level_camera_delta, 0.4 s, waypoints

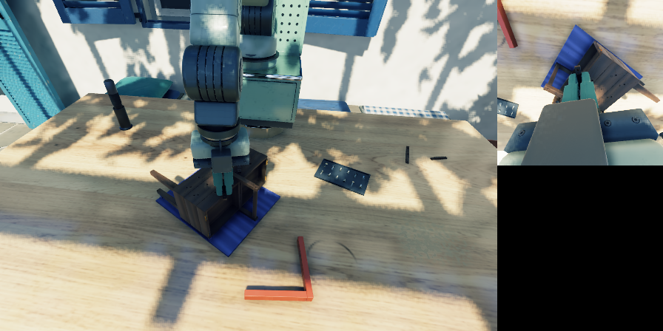R -46 344 326, 0 100 -1, -99 0 -13, 8. Camera 502, 1 66 75, 100 -1 0

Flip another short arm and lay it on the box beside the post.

R488497522500443500498
